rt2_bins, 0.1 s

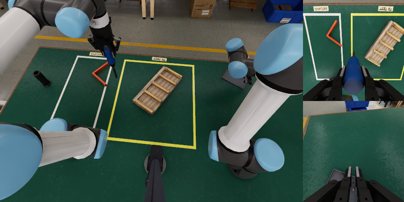R 508 -505 67, -15 -64 -75, -98 21 1, 8. L 409 251 311, 1 0 -100, 0 -100 0, 35. Camera -96 7 845, 47 5 -88, 11 -99 0

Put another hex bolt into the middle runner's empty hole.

0 128 128 127 128 128 128 228 128 128 128 128 128 128 196
